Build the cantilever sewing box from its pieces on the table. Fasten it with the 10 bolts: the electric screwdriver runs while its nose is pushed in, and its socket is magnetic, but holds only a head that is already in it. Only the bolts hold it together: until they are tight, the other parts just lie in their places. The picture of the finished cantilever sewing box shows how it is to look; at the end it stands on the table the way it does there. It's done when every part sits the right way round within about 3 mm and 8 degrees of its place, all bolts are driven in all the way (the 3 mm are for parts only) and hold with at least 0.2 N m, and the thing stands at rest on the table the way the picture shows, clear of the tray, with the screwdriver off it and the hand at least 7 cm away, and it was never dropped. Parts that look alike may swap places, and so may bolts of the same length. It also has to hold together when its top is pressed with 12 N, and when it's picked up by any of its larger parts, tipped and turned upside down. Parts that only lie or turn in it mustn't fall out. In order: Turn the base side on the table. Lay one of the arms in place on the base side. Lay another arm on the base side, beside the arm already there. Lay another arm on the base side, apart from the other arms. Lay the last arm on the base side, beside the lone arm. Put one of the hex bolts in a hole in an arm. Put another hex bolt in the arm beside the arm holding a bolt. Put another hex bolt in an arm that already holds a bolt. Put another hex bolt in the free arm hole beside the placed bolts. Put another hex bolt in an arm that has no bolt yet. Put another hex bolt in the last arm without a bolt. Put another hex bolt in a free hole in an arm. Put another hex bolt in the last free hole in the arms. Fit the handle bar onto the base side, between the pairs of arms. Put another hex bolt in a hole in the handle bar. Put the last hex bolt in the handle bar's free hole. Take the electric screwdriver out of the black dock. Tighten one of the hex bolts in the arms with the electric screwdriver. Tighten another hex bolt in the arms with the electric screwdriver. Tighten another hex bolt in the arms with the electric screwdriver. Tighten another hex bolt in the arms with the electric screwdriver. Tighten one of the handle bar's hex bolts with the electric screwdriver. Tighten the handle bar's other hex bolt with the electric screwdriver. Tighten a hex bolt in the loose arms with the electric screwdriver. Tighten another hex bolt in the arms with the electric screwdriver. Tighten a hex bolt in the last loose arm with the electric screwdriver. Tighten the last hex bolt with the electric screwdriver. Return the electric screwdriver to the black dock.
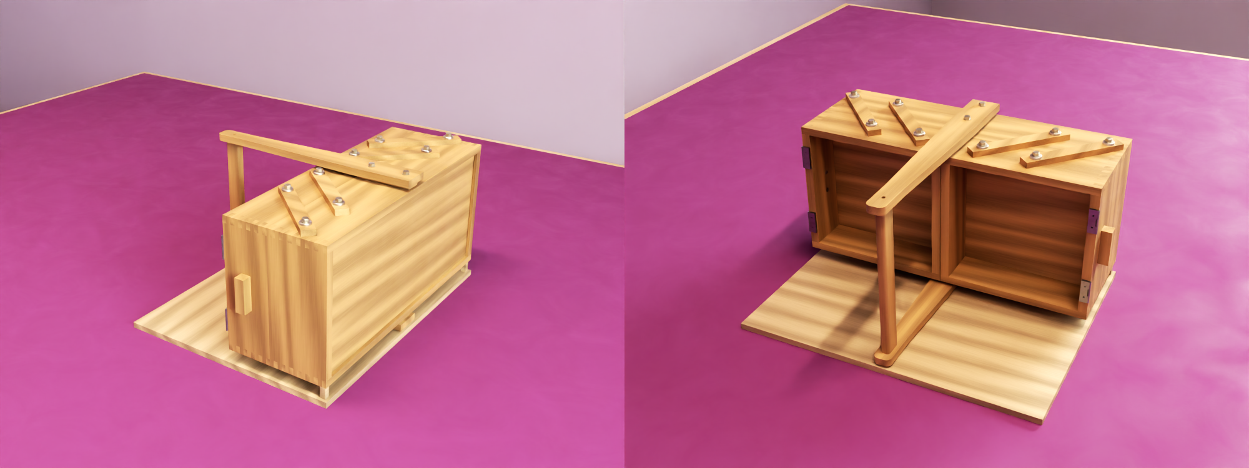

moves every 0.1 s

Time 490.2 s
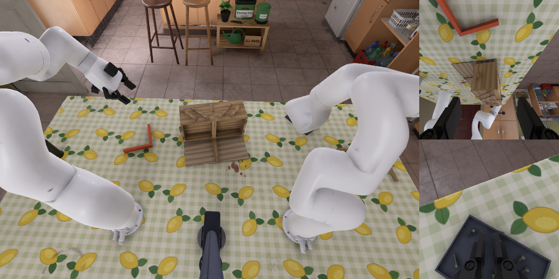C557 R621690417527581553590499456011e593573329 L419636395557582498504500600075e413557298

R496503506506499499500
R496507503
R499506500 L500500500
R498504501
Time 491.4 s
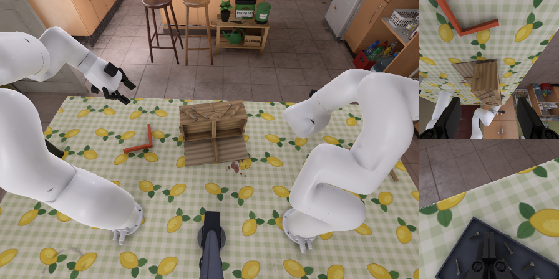C557 R620692418527579556590500457000e599576331 L419636395557582498504500600075e413557298

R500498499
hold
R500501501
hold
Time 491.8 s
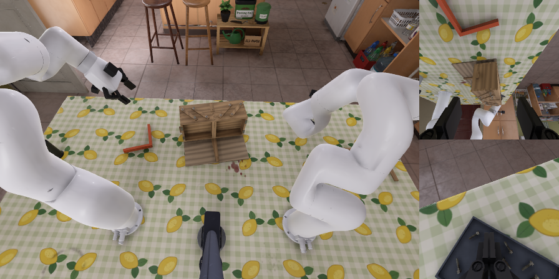C557 R620692418527579556590500457000e599576331 L419636395557582498504500600075e413557298

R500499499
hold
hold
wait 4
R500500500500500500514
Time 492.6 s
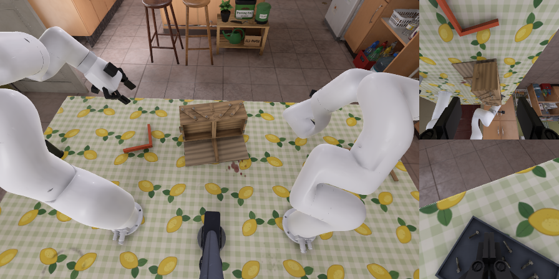C557 R620692418527579556590500457000e599576331 L419636395557582498504500600075e413557298

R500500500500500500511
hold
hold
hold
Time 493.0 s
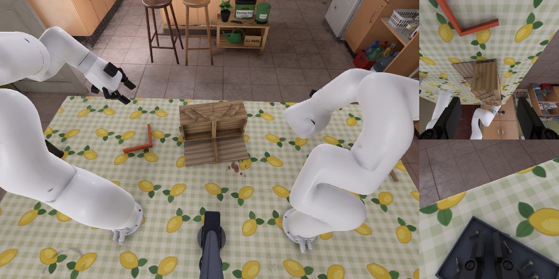C557 R620692418527579556590500457011e599576331 L419636395557582498504500600075e413557298

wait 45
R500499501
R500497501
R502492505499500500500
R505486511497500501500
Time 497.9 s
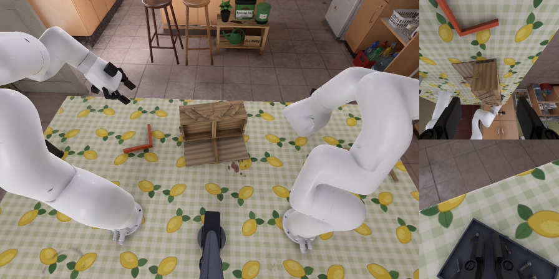C557 R620690419527579555590499457011e598575331 L419636395557582498504500600075e413557298

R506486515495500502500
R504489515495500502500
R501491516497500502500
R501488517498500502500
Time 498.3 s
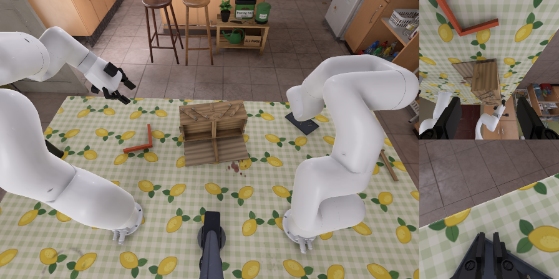C557 R622685426523583551591500458011e580574331 L419636395557582498504500600075e413557298

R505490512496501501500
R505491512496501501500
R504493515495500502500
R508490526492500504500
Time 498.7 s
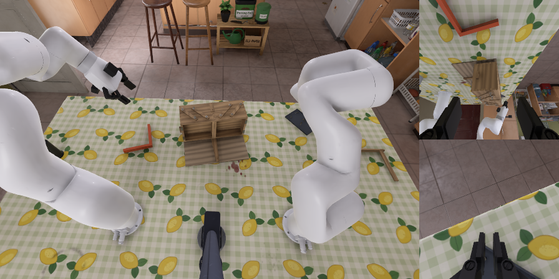C557 R623682431522586546590500457011e568577332 L419636395557582498504500600075e413557298

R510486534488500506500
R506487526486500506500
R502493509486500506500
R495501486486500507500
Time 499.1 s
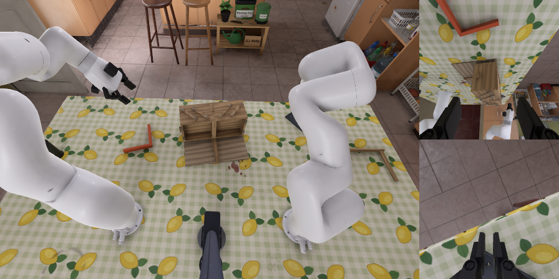C557 R626678441515595529590499457011e567584339 L419636395557582498504500600075e413557298

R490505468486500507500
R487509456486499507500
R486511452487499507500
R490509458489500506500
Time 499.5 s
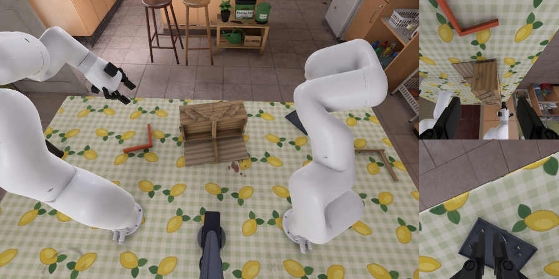C557 R622681425505599510590499457011e568579335 L419636395557582498504500600075e413557298

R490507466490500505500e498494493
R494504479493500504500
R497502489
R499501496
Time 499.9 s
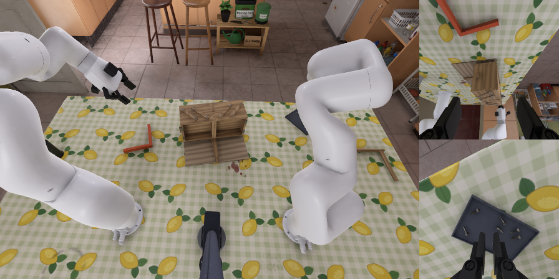C557 R619683415500600501590500457011e567577333 L419636395557582498504500600075e413557298

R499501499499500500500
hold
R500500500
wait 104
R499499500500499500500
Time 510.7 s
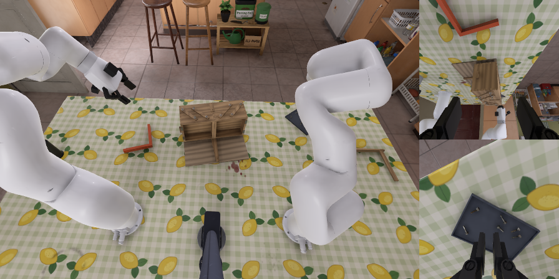C557 R619683415500600500590500457011e567577333 L419636395557582498504500600075e413557298

R497498500500497500500
R492497500500493500500
R484496498500486500500
R477496497500480500500
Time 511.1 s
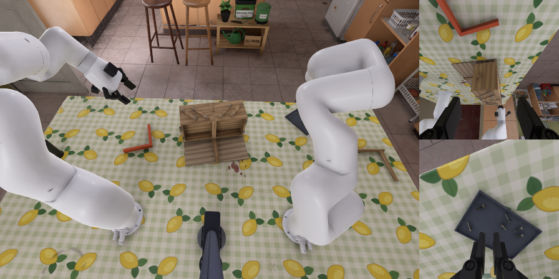C557 R615682414500600500594500467011e567576331 L419636395557582498504500600075e413557298

R476499497500479500500
R480504496500484500500
R488506497500491500500
R494504499500496500500
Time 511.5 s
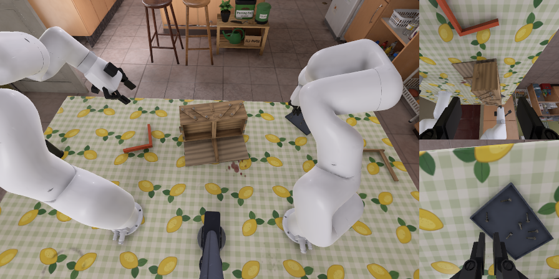C557 R607682413500600500599500490011e566573328 L419636395557582498504500600075e413557298

R498502500
hold
hold
hold
R500500500
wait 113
R500500500501500500500
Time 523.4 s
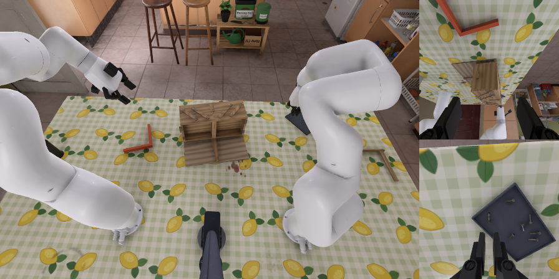C557 R607683413500600500600500491011e566573328 L419636395557582498504500600075e413557298

R500501500503500500500
R500502502508500500500
R500504504514500499500
R499506505521499498500
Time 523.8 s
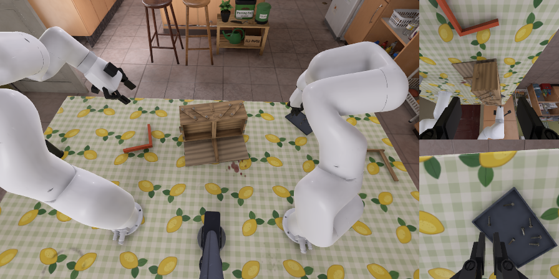C557 R607684414500600508600501491011e567571325 L419636395557582498504500600075e413557298

R499508506527499498500
R501508504524500498500
R503505501516501498500
R501502503512500498500
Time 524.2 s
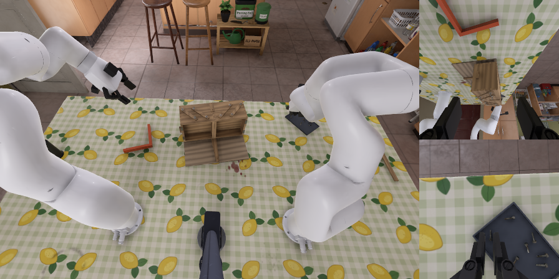C557 R607686416502592539600501492011e574568322 L419636395557582498504500600075e413557298

R502503501511500498500
R502502501510500499500
R501505500509500499500
R499508501509500499500
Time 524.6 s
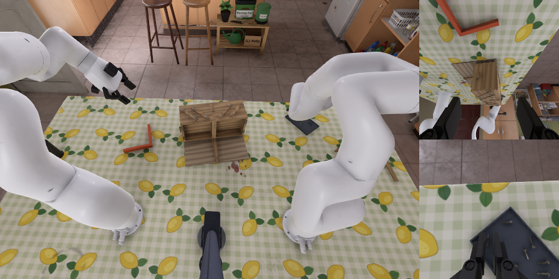C557 R608687416504585553600501492011e579569324 L419636395557582498504500600075e413557298

R498510501509500499500
R500508502506500499500
R501505503
R500505501500500500500
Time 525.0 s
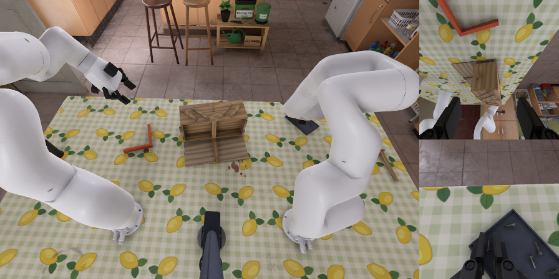C557 R607691417505579562600500492011e574571327 L419636395557582498504500600075e413557298

R500503501
R500503500
hold
R500501499
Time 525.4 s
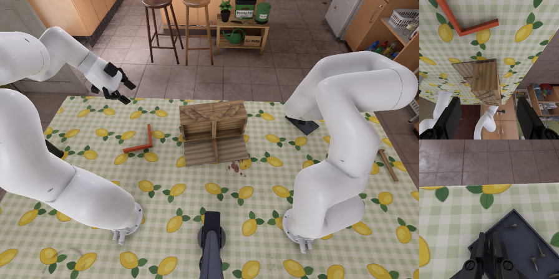C557 R607692417505579562600500492011e574572328 L419636395557582498504500600075e413557298

R500501499500500500489
hold
hold
hold
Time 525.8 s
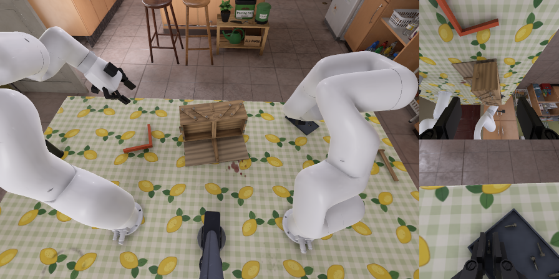C557 R607692417505579562600500492007e574572328 L419636395557582498504500600075e413557298

hold
hold
hold
hold
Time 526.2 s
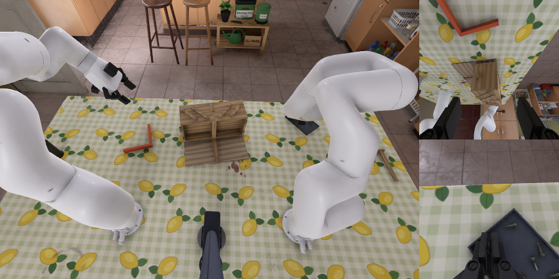C557 R607692417505579562600500492006e574572328 L419636395557582498504500600075e413557298

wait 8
R500500500
R500499500
R501497501
R503494503
R505493505
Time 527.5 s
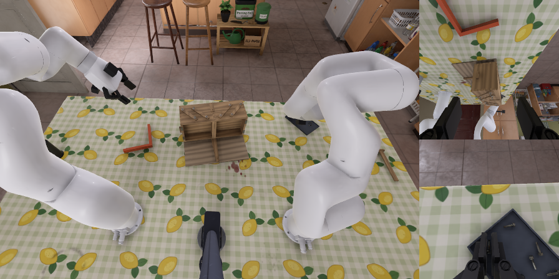C557 R608691417505579561600500492006e575571327 L419636395557582498504500600075e413557298

R506496505
R507500505
R505504503
R502505501
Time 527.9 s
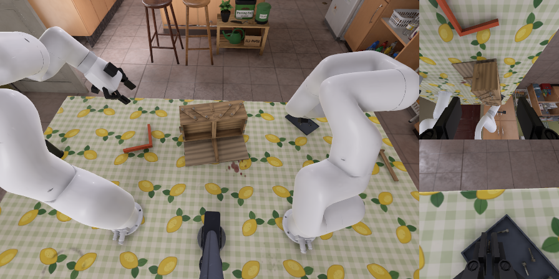C557 R610691419505579561600500492006e576572328 L419636395557582498504500600075e413557298

hold
R500501501
hold
R499501500500500500515
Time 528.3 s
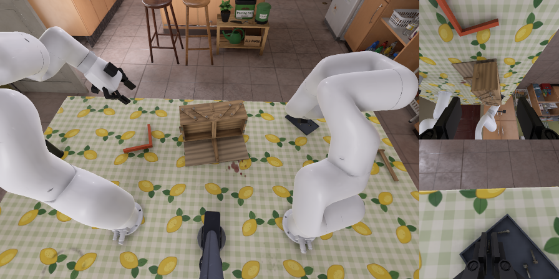C557 R610692419505579561600500492006e575572329 L419636395557582498504500600075e413557298

R500500500500500500505
hold
hold
hold
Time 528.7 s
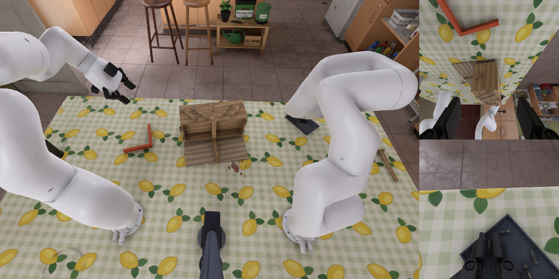C557 R610692419505579562600500492011e575572329 L419636395557582498504500600075e413557298

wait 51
R500499500
R500498500
R500495499499497498500
R500492499497492494500
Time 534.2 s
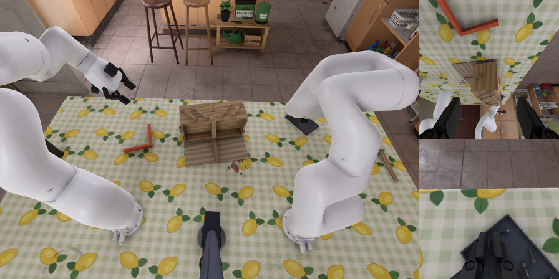C557 R610691419505579561600499494011e576572328 L419636395557582498504500600075e413557298

R500490500495485489500
R500493499493476484500
R501495499491470480500
R500496500490466479500
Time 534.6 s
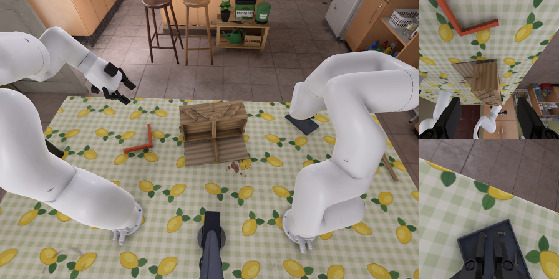C557 R610688419504585553592476532011e577570326 L419636395557582498504500600075e413557298

R498497501490463479500
R501497500490463480500
R500497500490462481500
R500497499490461483500
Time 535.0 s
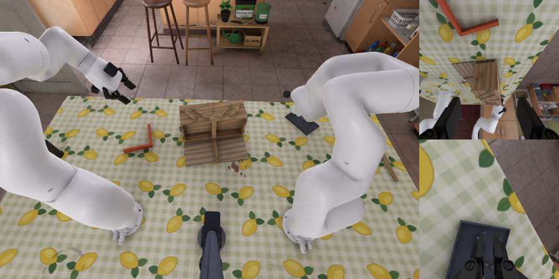C557 R610687419503591541552463577011e576569325 L419636395557582498504500600075e413557298

R501498498490461484500
R500497500490461486500
R500497501490461487500
R502497500490460488500
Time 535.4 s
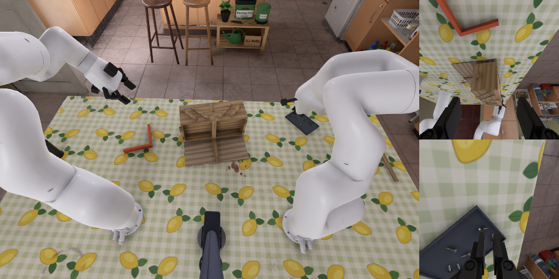C557 R610686419503595531501469595011e576569324 L419636395557582498504500600075e413557298

R501497500490459489500
R500497500490459491500e504502503
R499497500490459493500
R501497499490458494500
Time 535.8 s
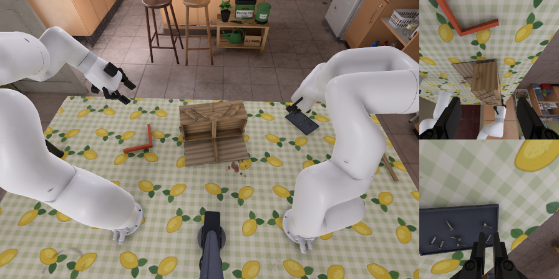C557 R610685418502598518444486582011e578569325 L419636395557582498504500600075e413557298

R501497500491459495500
R499499499491461497500e513502504
R499500499491463498500e533501501
R501498499493468499500e551501497
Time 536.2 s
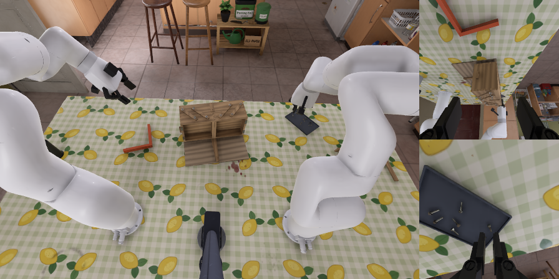C557 R610685418501600504406500533011e585570327 L419636395557582498504500600075e413557298

R500496501495473500500e555504494
R500495503497482500500e541505495
R501497502498491501500e524504497
R500498501
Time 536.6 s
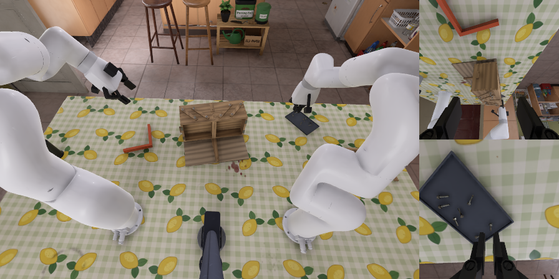C557 R611683418501600500401501511011e602572325 L419636395557582498504500600075e413557298

R500500500500499501500 L500500500
hold
hold
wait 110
R500501499
